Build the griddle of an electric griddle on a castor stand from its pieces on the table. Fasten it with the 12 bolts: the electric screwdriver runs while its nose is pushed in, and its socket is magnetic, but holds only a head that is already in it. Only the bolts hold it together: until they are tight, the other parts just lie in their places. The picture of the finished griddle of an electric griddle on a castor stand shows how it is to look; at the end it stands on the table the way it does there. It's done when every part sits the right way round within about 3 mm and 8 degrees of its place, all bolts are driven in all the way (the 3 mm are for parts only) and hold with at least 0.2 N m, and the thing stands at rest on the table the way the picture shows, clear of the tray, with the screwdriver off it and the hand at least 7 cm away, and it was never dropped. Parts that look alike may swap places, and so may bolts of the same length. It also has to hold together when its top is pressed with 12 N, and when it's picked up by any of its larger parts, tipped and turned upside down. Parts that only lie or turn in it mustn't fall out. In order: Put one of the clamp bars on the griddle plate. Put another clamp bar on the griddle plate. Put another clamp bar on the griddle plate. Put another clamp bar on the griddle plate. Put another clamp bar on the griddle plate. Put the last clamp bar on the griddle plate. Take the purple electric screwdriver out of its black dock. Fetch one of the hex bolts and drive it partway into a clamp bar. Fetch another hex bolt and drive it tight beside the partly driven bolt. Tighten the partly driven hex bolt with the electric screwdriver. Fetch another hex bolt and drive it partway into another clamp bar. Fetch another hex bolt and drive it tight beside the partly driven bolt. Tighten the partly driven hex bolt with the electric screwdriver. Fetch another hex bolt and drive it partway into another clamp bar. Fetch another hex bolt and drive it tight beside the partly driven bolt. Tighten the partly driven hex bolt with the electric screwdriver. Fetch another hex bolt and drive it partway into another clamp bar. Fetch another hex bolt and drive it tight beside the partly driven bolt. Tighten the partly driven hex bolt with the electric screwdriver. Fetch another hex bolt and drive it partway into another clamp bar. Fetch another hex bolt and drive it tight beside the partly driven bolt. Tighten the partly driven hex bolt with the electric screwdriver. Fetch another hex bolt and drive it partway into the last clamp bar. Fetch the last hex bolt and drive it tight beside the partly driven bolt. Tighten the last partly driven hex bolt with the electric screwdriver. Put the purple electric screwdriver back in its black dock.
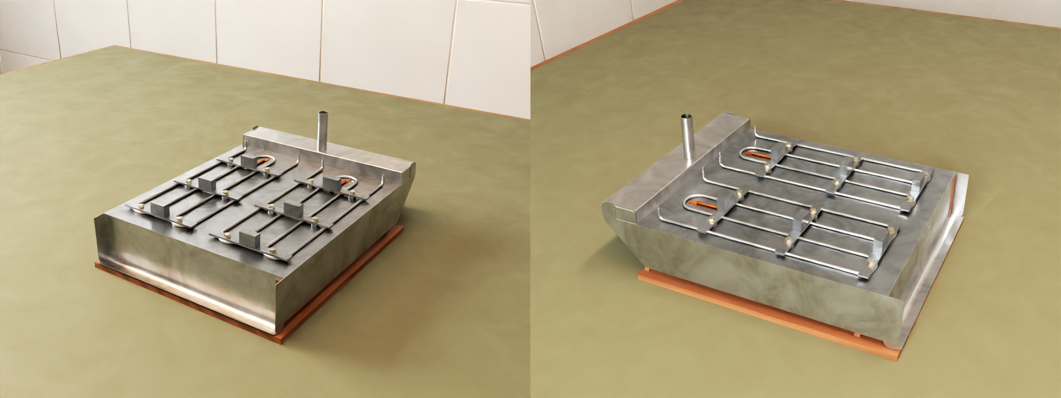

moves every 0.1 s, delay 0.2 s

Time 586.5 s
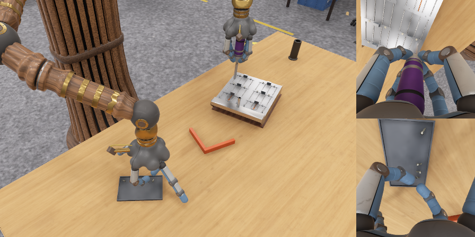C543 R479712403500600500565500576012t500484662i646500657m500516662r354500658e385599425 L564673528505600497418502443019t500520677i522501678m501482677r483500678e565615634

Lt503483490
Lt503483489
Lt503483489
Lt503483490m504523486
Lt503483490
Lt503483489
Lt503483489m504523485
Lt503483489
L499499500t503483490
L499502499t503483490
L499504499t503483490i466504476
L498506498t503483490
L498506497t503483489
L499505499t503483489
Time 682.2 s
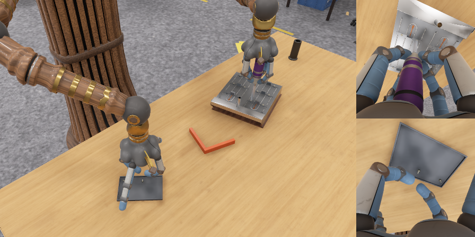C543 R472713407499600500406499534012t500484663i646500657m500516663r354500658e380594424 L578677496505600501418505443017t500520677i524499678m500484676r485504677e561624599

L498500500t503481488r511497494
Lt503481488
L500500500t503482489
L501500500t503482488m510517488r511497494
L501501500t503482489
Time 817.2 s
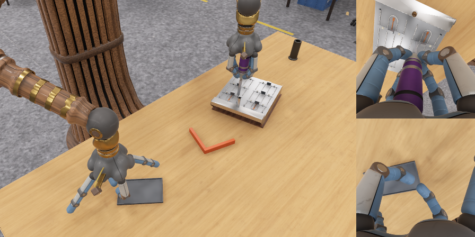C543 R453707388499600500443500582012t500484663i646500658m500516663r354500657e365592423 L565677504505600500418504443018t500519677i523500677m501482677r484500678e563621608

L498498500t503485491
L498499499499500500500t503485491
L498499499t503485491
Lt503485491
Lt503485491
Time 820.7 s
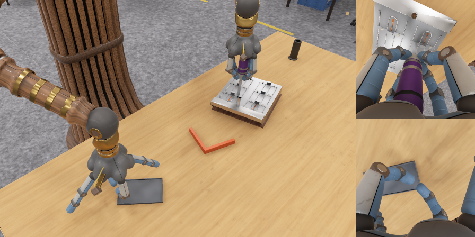C543 R453707388499600500443500582012t500484663i646500658m500516663r354500657e365592423 L564678504506600500418505443018t500519676i523499677m500481677r484500678e563622607

Lt503486491
Lt503486491
Lt503486492
Lt503486492
Lt503486492i464501474
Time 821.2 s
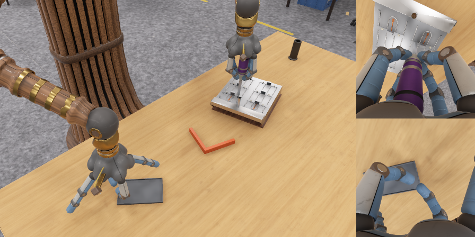C543 R453707388499600500443500582012t500484663i646500658m500516663r354500657e365592423 L564678504506600500418505443018t500519676i523499677m500481677r484500678e563622607

Lt503486491
Lt503486491
L499504501t503486491
Lt503486491
Lt503486491
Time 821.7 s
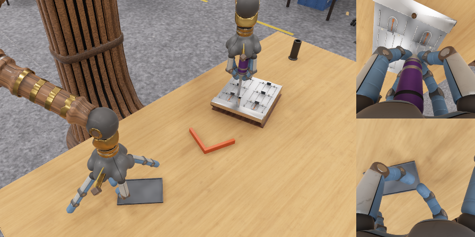C543 R453707388499600500443500582012t500484663i646500658m500516663r354500657e365592423 L564678504506600500418505443018t500519676i522499677m500481677r484500678e563622607

L499504500t503486491
Lt500484490i470501482m500525483r527500481
hold
L499504501e500500500
Lm503525483
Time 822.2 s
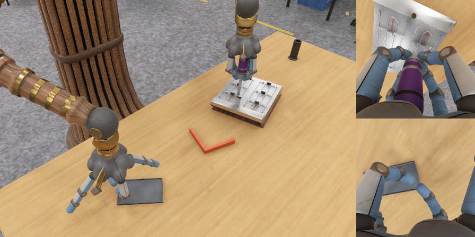C543 R453707388499600500443500582012t500484663i646500658m500516663r354500657e365592423 L564678503506600500418505443018t500519676i523499677m499481677r484500677e563622607

L499505501m503525483
hold
hold
hold
hold
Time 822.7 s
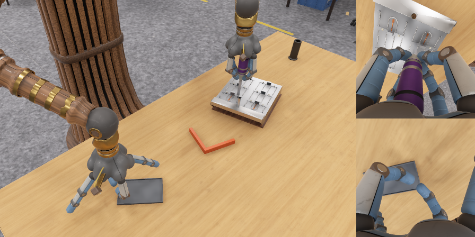C543 R453707388499600500443500582012t500484663i646500658m500516663r354500657e365592423 L564678503506600500418505443018t500519676i522497678m497482676r484501677e563621607

hold
hold
hold
hold
hold
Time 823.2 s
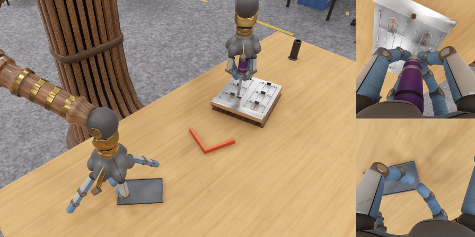C543 R453707388499600500443500582012t500484663i646500658m500516663r354500657e365592423 L564678503506600500418505443018t500519676i522497678m496482676r484501677e563621607

hold
L500502501
L500497501m504525484
L499493501
L499491501
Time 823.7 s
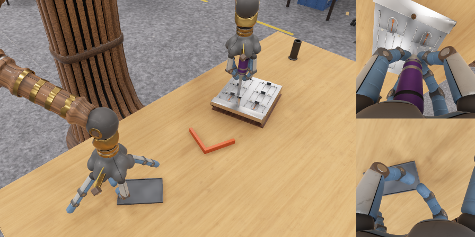C543 R453707388499600500443500582012t500484663i646500658m500516663r354500657e365592423 L564678503506600500418504443017t500519676i522497678m496482676r485501677e563621607

L498489502
L496487504
L492489508m504524484e505490503
L488492511e508483507
L485496514e506488509
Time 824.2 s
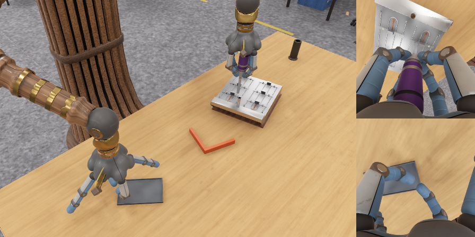C543 R453707388499600500443500582012t500484663i646500658m500516663r354500657e365592423 L563674504505600499418504443017t500519676i522497678m496482676r485502677e564620607

L482499515
L483500513
L488500510
L494500507
L497500504
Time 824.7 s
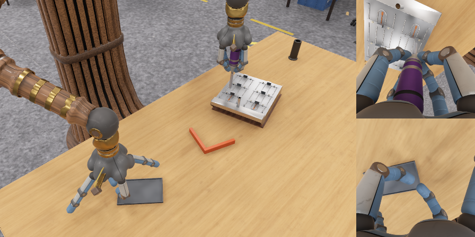C543 R453707388499600500443500582012t500484663i646500658m500516663r354500657e365592423 L555673510505600499418504443017t500519676i522497678m496482676r485502677e565617613

hold
Li470502481r526499482
L499498501
hold
hold
hold
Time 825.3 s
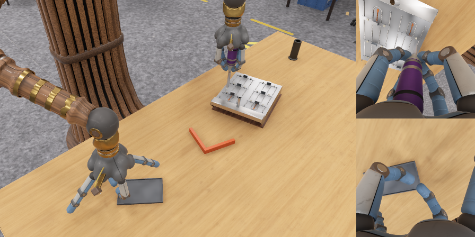C543 R453707388499600500443500582012t500484663i646500658m500516663r354500657e365592423 L554673512505600499418504443017t500519676i522497678m496482676r485502677e565618615

hold
L500497501
L500494500
L503489499e503491495
L506486497e506482494
L511486494e509473492
L515490491e508476490
L517496490r525498482
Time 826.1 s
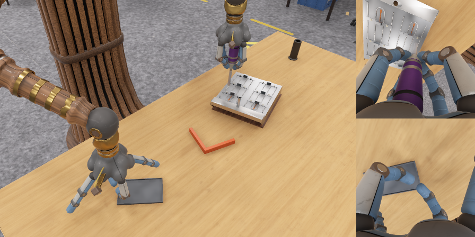C543 R453707388499600500443500582012t500484663i646500658m500516663r354500657e365592423 L555670511505600499418504443017t500519676i522497678m496482676r485502677e566614614

L515504490
L512509493
L508510496
L504507499
L501504500e500499497
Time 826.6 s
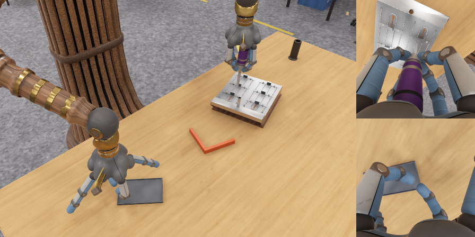C543 R453707388499600500443500582012t500484663i646500658m500516663r354500657e365592423 L563670505504600500418504443017t500519676i522497678m496482676r485502677e568609609

hold
hold
Lr525498483
hold
hold
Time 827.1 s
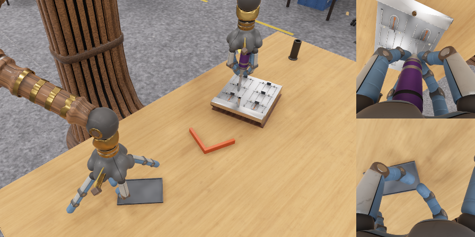C543 R453707388499600500443500582012t500484663i646500658m500516663r354500657e365592423 L564673504505600499418504443017t500519676i522497678m496482676r485502677e568609609

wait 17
Lr524498483
hold
hold
hold
hold
Lr524498484
hold
hold
Lm505523485
Li469503480
hold
hold
hold
hold
hold
hold
Li469502480
hold
hold
hold
hold
hold
hold
hold
hold
hold
hold
hold
hold
Lr523498485
hold
hold
hold
hold
hold
hold
hold
hold
hold
hold
hold
hold
Lt501484490
hold
hold
hold
hold
hold
Li468503479
hold
hold
hold
hold
hold
hold
Lm506523485
hold
hold
hold
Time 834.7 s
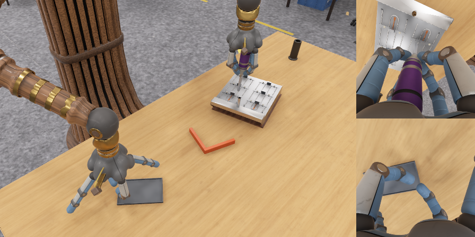C543 R453707388499600500443500582012t500484663i646500658m500516663r354500657e365592423 L564673504505600499418504443017t500518676i522497678m496483676r485502677e568609609

hold
Lt501484490r522498486
Lt501484490
Lt501484490
Lt501484490
Lt501484490
Lt501484490
Lt501484490
Lt501484490
Lt501484490
Lt501484490
Lt501484490
Lt501484490i468502479
Lt501484490
Lt501484490
Lt501484490
Lt501484490
Lt501483489
Lt501483489
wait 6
Li468503478
hold
Lt501484490
Lt501484490
Lt501484490
Lt501484490
Lt501484490
Lt501484490r521498487
Lt501484490
Lt501484490
Lt501484490
Lt501484490
Lt501484490
Lt501484490
Lt501484490
Lt501484490
Lt501484490
Lt501484490i467502478
Lt501484490m506523486
Lt501484490
Lt501484490
Lt501484490
Lt501484490
Lt501484490
Lt501484490
Lt501484490
Lt501484489
Lt501484489
Lt501484490
Lt501484490
Lt501484490
Lt501484490i467503478
Lt501484490
Lt501484490
Lt501484490
Lt501484490
Lt501484490
Lt501484490
L499499501t501484490
L499499501499500499500t501484490
L499499500497500499500t501484490
L499499500496500500500t501484490
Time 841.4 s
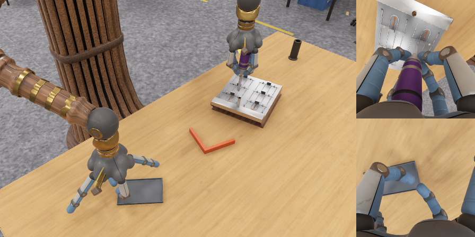C543 R453707388499600500443500582012t500484663i646500658m500516663r354500657e365592423 L564673504505600499418504443016t500518676i522497678m496483676r485502677e568609609

L500499500497500500500t501484490
L500499500498500500500t501484490
Lt501484490r520498487
Lt501484490
Lt501484490
